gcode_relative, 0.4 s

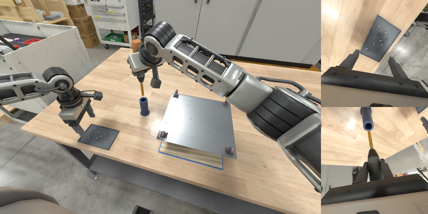R 528 217 241, 46 51 -73, -74 67 0, 34. L 344 390 80, 0 0 -100, -96 -27 0, 85. Base. Head 16 46. Camera 118 22 505, 67 19 -72, 27 -96 0

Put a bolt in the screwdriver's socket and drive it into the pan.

T1 G91 G1 X0.0 Y0.0 Z0.0 A0.0 B0.0 C0.0 S0.0
T2 G91 G1 X2.4 Y-0.1 Z-3.0 A-0.1 B0.0 C16.0 S74.7
